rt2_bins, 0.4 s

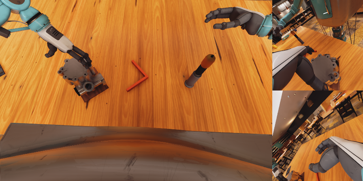R 530 -245 281, -15 98 -15, 96 11 -24, 48, tips 15 16 124, 21 78 125, 4 79 125. L 413 281 171, -17 13 -98, 19 98 10, 96, tips 15 34 109, 21 -127 109, 4 -128 111. Base. Head 3 66. Camera 122 3 594, 40 2 -92, 4 -100 0

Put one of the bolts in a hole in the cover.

0 128 128 128 128 128 128 127 128 128 128 128 128 128 128 128 128 128 128 140 128 128 128 0 128 128 128 128 128 128 128 128 128 128 128 128 128 128
